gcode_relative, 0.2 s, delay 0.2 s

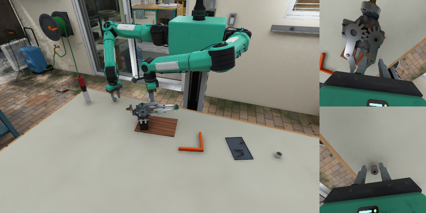R 330 -508 801, 0 -2 -100, 94 -35 0, 39. L 417 -175 930, 0 0 -100, -83 -56 0, 35. Base. Camera 1177 195 1510, -73 -31 -61, -37 93 -3

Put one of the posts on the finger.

T1 G91 G1 X-2.1 Y-4.9 Z-3.0 A-5.9 B1.9 C-0.1 S38.9
